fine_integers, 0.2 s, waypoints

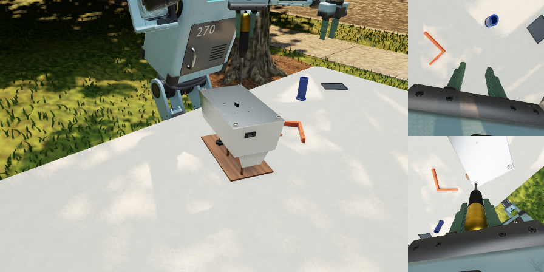R 361 -118 373, -1 0 -100, -59 -81 0, 31. L 437 288 318, -2 0 -100, 19 98 -1, 40. Base. Camera 1072 -947 620, -63 59 -51, 67 74 1
36090,-11771,37343,29865,-9746,-207,3097,43684,28769,31804,-3031,-31088,70,4030,0,0,0

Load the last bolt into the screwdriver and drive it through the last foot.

36016,-11705,37143,29872,-9746,-212,9,43657,28746,31785,-3032,-31089,70,4030,1,8,0
